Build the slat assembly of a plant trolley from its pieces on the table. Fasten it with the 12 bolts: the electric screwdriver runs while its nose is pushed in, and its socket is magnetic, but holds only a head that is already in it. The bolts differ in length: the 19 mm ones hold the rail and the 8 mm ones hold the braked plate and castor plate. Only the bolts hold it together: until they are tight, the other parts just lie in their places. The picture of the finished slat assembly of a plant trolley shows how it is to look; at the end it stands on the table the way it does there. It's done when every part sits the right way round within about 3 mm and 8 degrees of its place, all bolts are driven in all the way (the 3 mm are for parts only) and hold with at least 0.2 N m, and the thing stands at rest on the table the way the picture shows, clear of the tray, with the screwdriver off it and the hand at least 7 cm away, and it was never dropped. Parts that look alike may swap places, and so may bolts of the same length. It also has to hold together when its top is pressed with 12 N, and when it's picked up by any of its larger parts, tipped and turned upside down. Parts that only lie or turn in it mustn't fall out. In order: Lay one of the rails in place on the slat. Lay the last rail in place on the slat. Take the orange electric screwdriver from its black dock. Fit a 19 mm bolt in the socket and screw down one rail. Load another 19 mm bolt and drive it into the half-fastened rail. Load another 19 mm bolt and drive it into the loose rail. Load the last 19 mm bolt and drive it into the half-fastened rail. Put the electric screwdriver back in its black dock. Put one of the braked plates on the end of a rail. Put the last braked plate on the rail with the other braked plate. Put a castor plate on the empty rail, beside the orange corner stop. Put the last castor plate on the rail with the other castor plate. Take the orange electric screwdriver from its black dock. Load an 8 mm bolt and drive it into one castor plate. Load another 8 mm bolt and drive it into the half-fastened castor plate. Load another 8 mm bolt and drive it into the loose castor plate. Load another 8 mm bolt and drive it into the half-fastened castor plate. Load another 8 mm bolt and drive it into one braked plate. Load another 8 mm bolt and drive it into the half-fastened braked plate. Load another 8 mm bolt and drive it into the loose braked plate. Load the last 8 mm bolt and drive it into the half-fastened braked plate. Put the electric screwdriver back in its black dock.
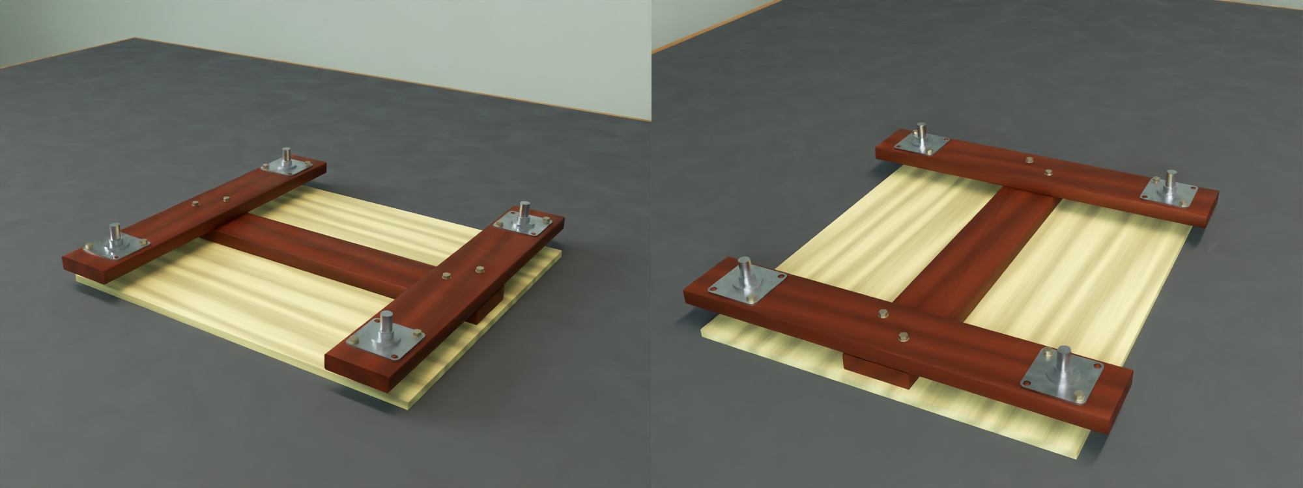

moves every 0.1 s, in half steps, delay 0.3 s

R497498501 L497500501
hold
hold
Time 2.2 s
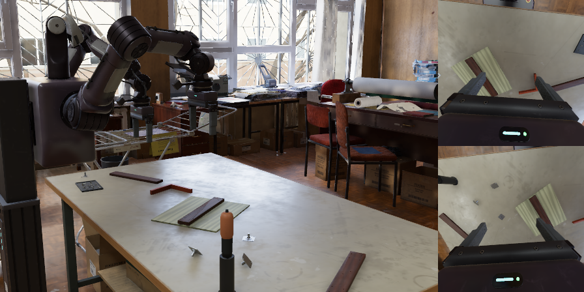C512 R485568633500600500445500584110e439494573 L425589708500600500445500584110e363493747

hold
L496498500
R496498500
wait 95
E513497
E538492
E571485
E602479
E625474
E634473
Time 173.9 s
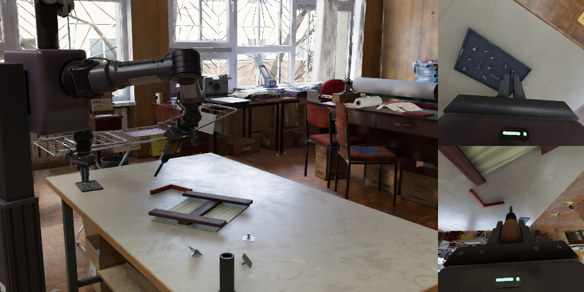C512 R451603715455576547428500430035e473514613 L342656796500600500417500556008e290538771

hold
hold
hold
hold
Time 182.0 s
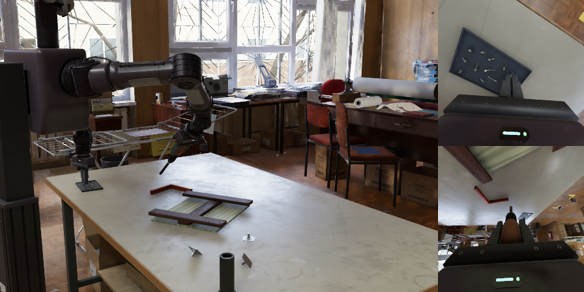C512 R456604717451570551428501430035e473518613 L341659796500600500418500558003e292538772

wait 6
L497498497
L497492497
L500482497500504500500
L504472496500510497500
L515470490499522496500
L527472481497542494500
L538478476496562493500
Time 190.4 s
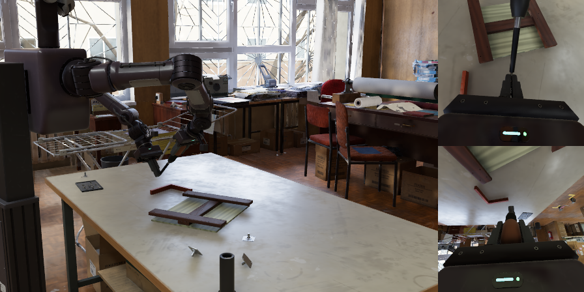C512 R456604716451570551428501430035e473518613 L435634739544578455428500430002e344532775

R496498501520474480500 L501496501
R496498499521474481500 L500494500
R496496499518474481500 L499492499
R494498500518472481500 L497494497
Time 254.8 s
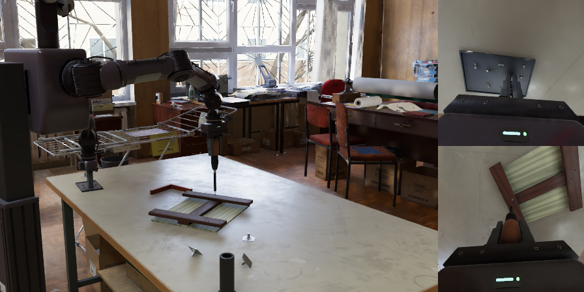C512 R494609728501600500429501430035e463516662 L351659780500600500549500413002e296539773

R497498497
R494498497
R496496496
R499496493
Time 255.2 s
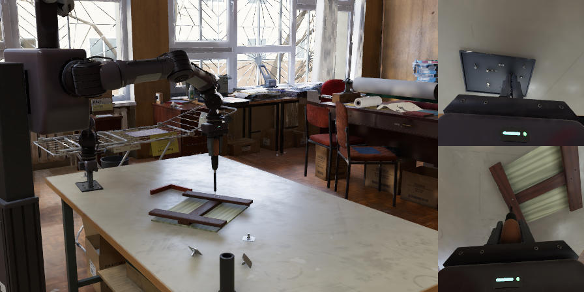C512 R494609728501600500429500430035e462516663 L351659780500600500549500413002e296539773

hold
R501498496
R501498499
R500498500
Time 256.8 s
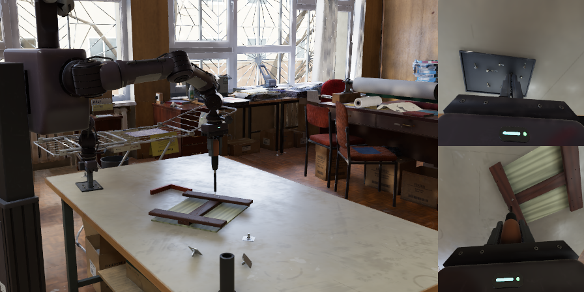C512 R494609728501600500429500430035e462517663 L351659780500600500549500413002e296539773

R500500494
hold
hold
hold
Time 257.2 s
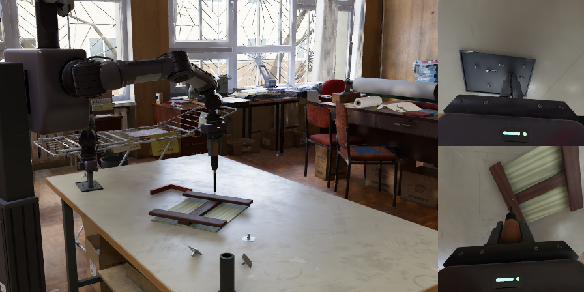C512 R494609728501600500429501430035e462517663 L351659780500600500549500413002e296539773

hold
hold
hold
hold
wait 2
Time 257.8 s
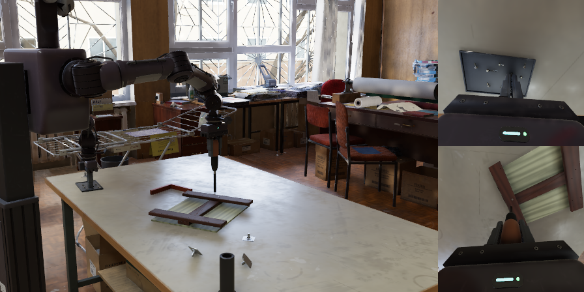C512 R494610728501600500429501430035e462517663 L351659780500600500549500413002e296539773

hold
hold
hold
hold
hold
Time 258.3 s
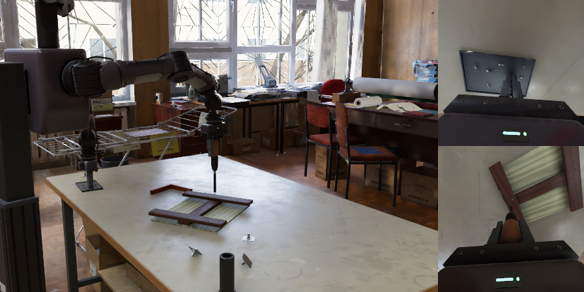C512 R494610728501600500429501430035e462517663 L351659780500600500549500413002e296539773

hold
hold
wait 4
R499498496 L500494497
R499502496 L499488499
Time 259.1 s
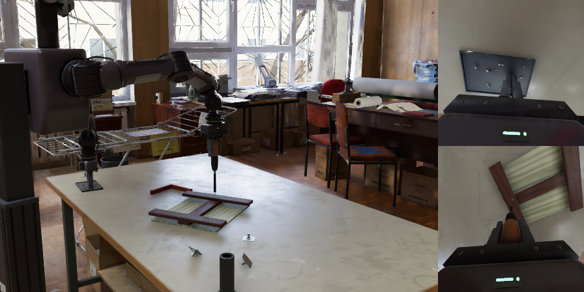C512 R494610728501600500429501430035e462517663 L351659780500600500549500413002e296539773

R499506496 L503480497
R500510497 L511474491500504497500
R499512499 L525470486497512494500
R497510497 L542468477493522493500e518490510
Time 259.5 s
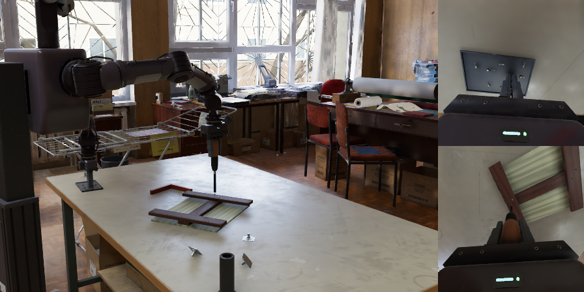C512 R494610728501600500429501430035e463517663 L351658780500600500549500413002e295539773

R497512497 L562472468490530487500
R499512496 L580480461489538483500
L590486454489542483500
R500510497 L594488452489542480500
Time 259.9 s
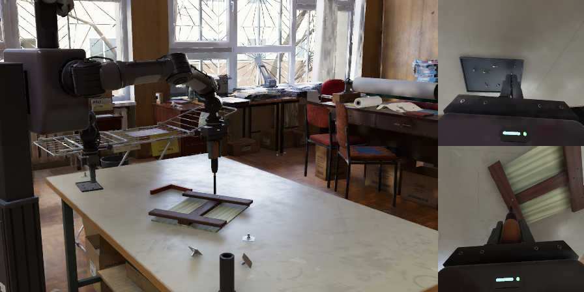C512 R494612728502600500429501430035e462519664 L357652777504600497540496409002e295537773

L596488454490542476500
L593488454493542476500
L592486455494542475500
R499508496503500500500 L589486455496540473500e554506502
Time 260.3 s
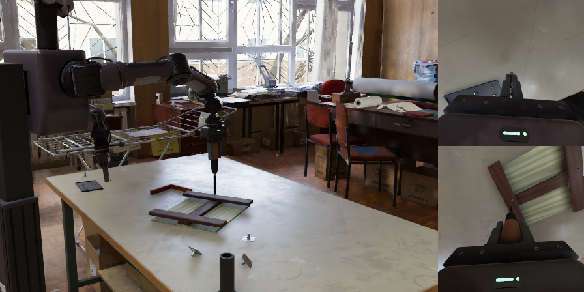C512 R494613728501600499429500430035e462520664 L376648768515598485509484402002e304538776

L589484455496540473500
L592482455495540470500
L592482455497538469500
L593482454500536469500
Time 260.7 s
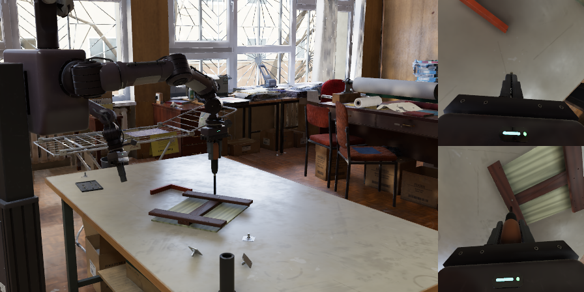C512 R494613728501600500429500430035e462519664 L397646759527593474474481405002e315541777

L587482454501534470500
L579480457501528473500
L563478464501522479500
L544480473501514487500
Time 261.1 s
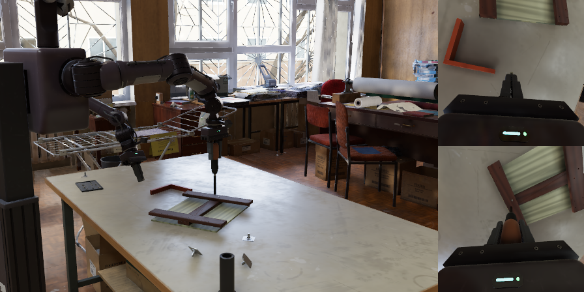C512 R494613728501600500429500430035e462519664 L418642749537585462443489419002e327543776

L527482481500506494500
L513486487
L504492493
hold
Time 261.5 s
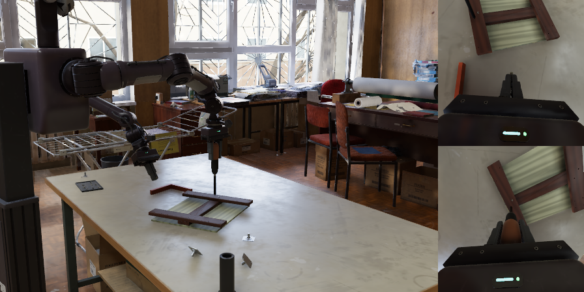C512 R494613728501600500429500430035e462519664 L432638741543579456429500430002e336545774

hold
hold
L499498499501500499500
hold
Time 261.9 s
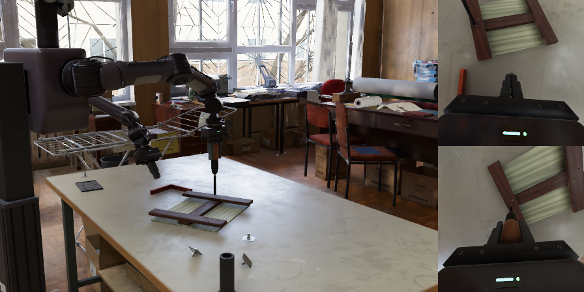C512 R494613728501600500429500430035e462519664 L434636739543578455428500430002e338544774

hold
hold
hold
R497508497
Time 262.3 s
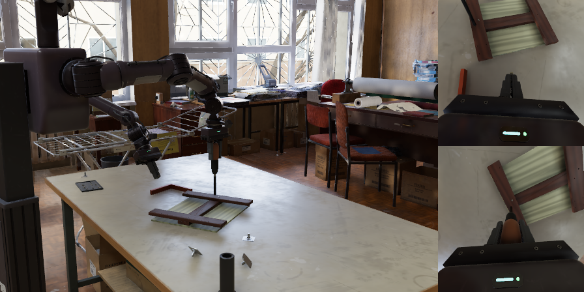C512 R494613728501600500429500430035e462519664 L434636739544578455428501430002e337544774

hold
R499510499
hold
hold
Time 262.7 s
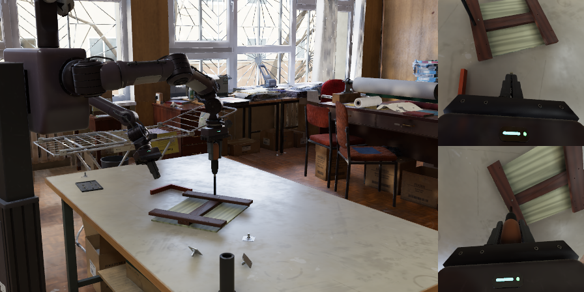C512 R494613728501600500429500430035e462519664 L434636739544578455428501430002e337544774

hold
hold
R499510499
hold
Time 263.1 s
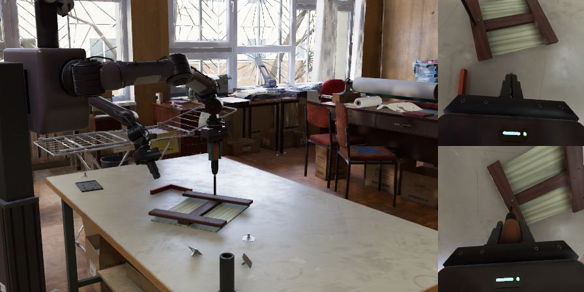C512 R494614728501600500429500430035e462520664 L434636739544578455428501430002e337544774

hold
hold
hold
hold
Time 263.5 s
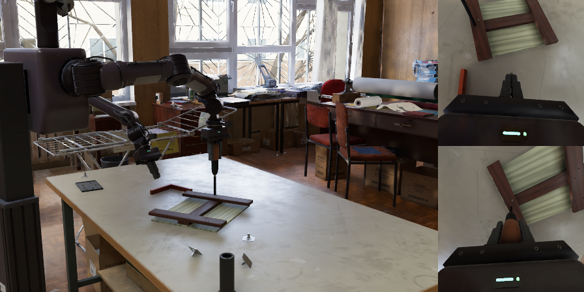C512 R494614728501600500429500430035e462520665 L434636739544578455428501430002e337544774

hold
hold
R497508497
hold
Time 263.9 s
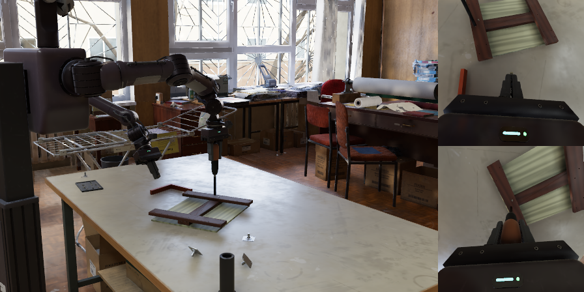C512 R494614728500600500429500430035e462520665 L434636739544578455428501430002e337544774

hold
hold
hold
hold
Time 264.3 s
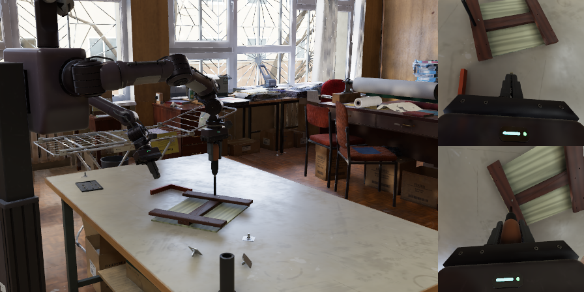C512 R494614728501600500429500430035e462520664 L434636739544578455428501430002e337544774

hold
hold
hold
hold
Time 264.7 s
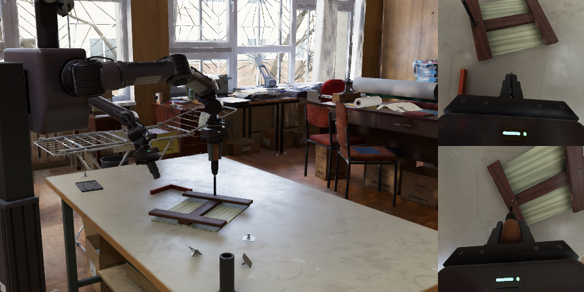C512 R494614728501600500428500430035e462520664 L434636739544578455428501430002e337544774

R496508499
hold
hold
R499508499
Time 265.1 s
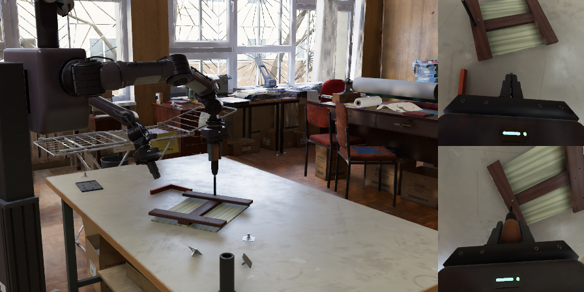C512 R494614728501600500429500430035e462520664 L434636739544578455428501430002e337544774

hold
hold
hold
hold
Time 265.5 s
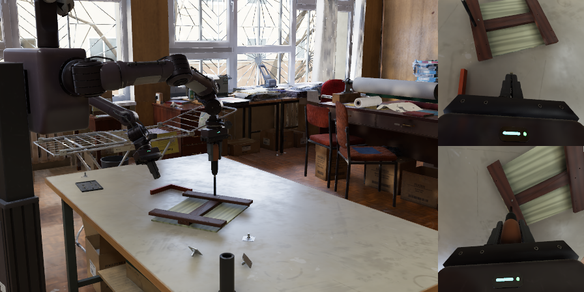C512 R494614728501600500428500430035e462520664 L434636739544578455428501430002e337544774

hold
hold
hold
hold
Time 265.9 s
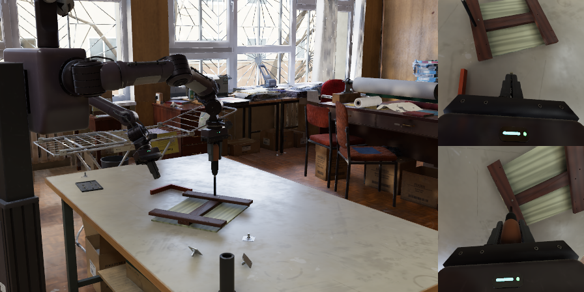C512 R494614728501600500429500429035e462520665 L434636739544578455428501430002e337544774

R497508497
hold
R499508499
hold
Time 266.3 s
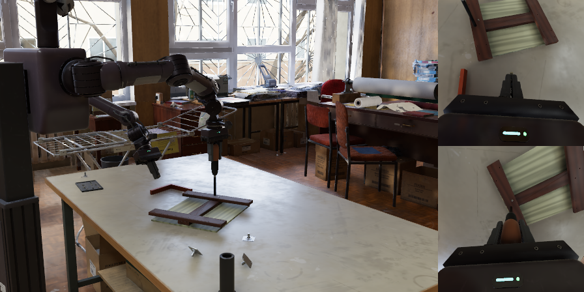C512 R494614728501600500429500430035e462520665 L434636739544578455428501430002e337544774

hold
hold
R497510497
hold
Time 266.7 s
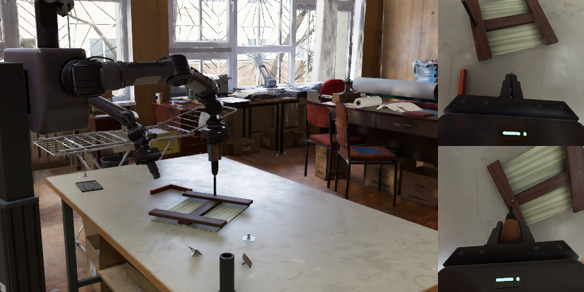C512 R494614728501600500429500430035e462520665 L434636739544578455428501430002e337544774

hold
R499508499
hold
hold
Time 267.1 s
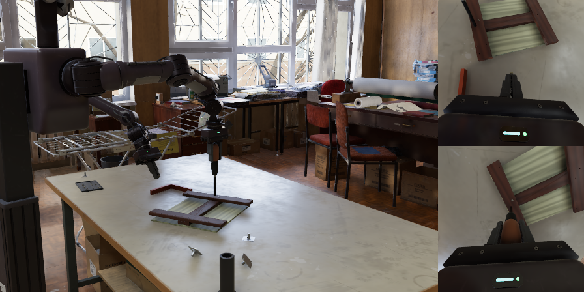C512 R494614728501600500429500430035e462520664 L434636739544578455428501430002e337544774

hold
hold
hold
hold
R499506499501498499500
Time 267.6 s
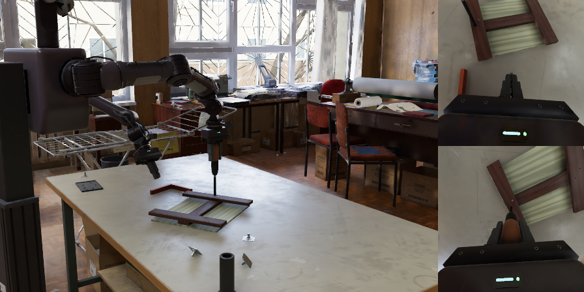C512 R494614728501600500429500430035e462520665 L434636739544578455428501430002e337544774

R497502497
R497496497501496499500
R499494496503494500500
R499492496
R497488497
R499484499
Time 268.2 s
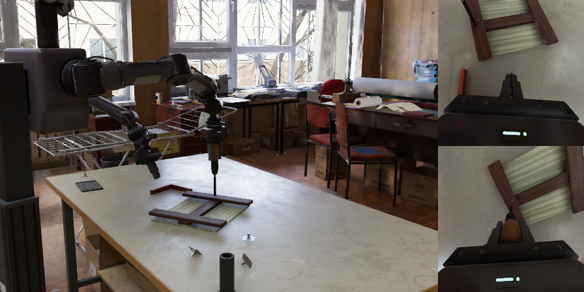C512 R494614728501600500430500429035e462519664 L434636739544578455428501430002e337544774

R499482499
R496490496
hold
hold
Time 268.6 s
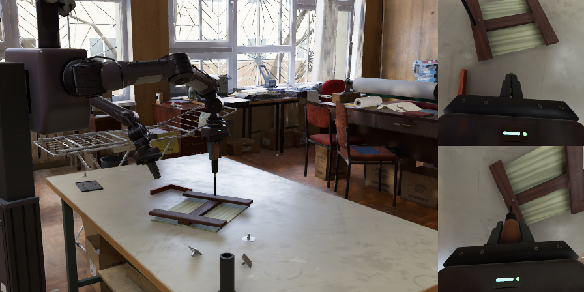C512 R495612728501600501431501428035e463518663 L434636739544578455428500430002e337544774

hold
hold
hold
hold
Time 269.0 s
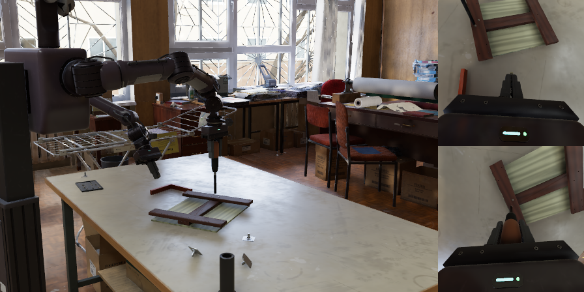C512 R494611728501600501431501428035e463518663 L434636739544578456428501430002e337544774

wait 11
R497492497
R496484496
R490476496501500501500
R486470494504500504500
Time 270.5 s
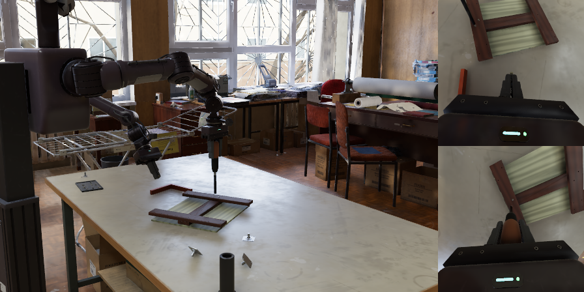C512 R494611728501600501431501428035e463518663 L434636739544578455428501430002e337544774

R472472489511502511500
R455476483519502518500
R433486477526502528500
R415494472533502535500
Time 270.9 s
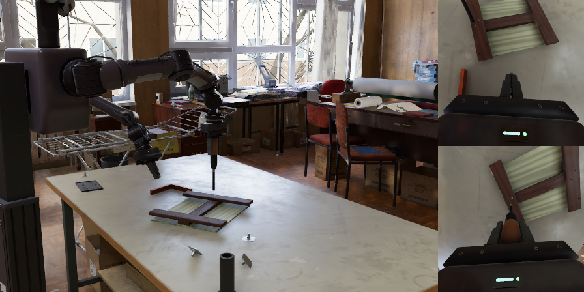C512 R493608728500600502431501428035e464515660 L434636739544578455428501430002e337544774

R405500471537502539500e527538384
R404498473539502541500
R412496475534502536500
R425496477531502531500
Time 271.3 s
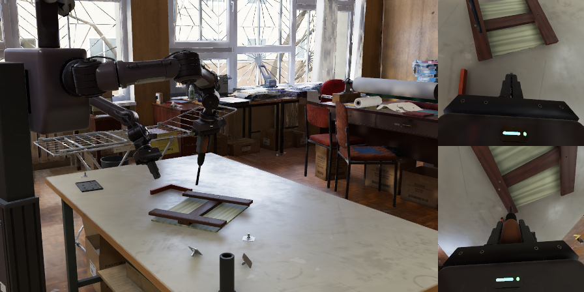C512 R482604724484597518430501429035e472517639 L434636739544578455428501430002e337544774

R445494482524500524500
R462494488514500517500
R477496495507500510500
hold
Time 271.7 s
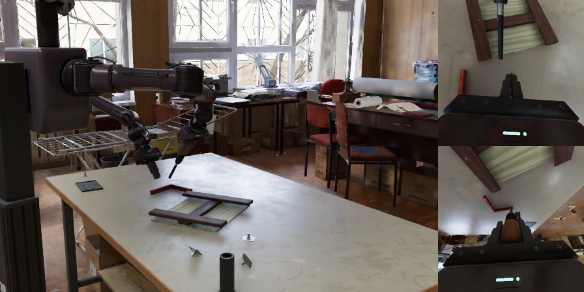C512 R461604718457578545428501431035e474527615 L434636739544578456428501430002e337544774

L497498500
hold
hold
hold
